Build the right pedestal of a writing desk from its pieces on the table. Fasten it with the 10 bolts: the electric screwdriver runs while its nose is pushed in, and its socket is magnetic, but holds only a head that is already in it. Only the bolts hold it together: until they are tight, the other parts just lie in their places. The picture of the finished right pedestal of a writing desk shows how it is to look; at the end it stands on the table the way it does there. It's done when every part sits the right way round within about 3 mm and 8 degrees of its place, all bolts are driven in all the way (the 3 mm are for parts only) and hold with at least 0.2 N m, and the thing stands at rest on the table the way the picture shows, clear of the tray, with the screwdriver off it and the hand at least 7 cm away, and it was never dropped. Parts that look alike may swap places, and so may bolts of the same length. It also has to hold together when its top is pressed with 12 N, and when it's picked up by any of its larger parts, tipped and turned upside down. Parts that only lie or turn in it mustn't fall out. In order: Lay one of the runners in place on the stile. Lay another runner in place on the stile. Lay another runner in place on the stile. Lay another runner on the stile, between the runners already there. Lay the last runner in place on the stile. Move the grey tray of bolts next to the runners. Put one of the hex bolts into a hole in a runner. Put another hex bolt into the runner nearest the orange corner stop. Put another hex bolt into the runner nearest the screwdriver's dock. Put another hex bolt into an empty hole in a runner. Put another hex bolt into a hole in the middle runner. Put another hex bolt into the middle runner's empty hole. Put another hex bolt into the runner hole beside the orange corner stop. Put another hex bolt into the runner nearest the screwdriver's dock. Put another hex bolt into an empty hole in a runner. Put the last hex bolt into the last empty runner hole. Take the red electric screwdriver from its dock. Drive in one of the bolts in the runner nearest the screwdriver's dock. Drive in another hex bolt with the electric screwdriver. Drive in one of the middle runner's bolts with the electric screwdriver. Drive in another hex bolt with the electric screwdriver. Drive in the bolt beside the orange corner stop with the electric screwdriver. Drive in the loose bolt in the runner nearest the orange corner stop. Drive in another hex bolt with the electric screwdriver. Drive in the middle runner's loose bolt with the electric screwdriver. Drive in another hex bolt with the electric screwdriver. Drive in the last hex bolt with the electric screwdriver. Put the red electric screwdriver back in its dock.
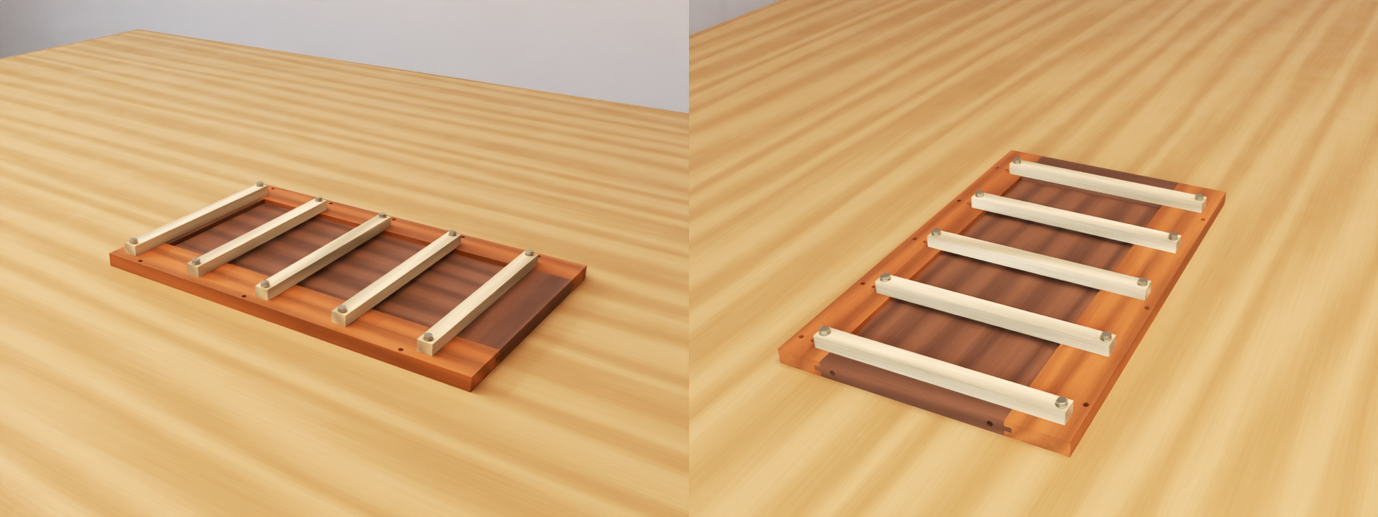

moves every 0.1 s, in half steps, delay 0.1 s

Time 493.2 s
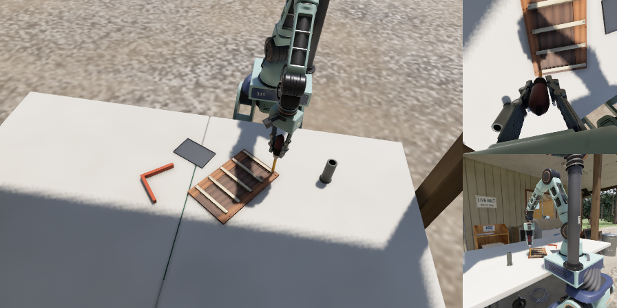C548 R553721452499600497421501561030e568601525

hold
hold
hold
hold
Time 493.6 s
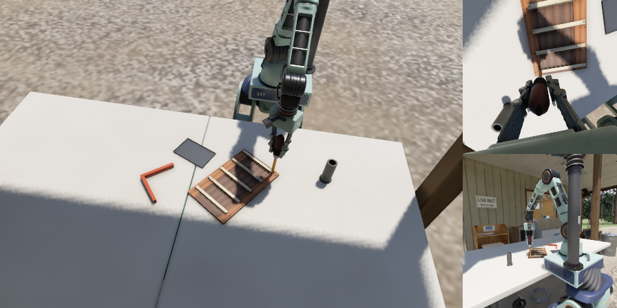C548 R553721452499600497421501561030e568601525

hold
hold
R500508500
R500510500
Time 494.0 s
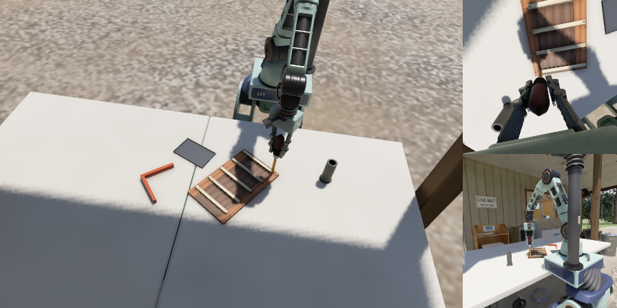C548 R553721452499600497421501561030e568601525

R500510500
R500510500
hold
hold
